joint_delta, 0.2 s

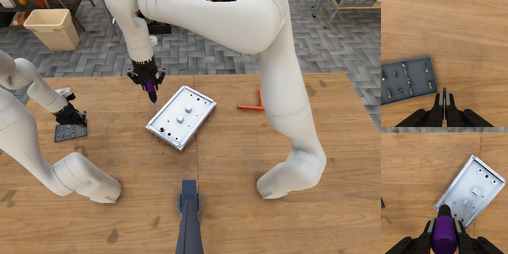R joints 51 39 -7 58 4 83 -57, 394 141 264, -1 1 -100, 0 -100 -1, 31. L joints -39 29 -5 123 -8 34 36, 345 484 74, -1 -15 -99, 8 -99 15, 2. Camera -94 -2 808, 49 -1 -87, -2 -100 0

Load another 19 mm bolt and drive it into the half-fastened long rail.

R467474500496497531533470 L440531404465462574630498
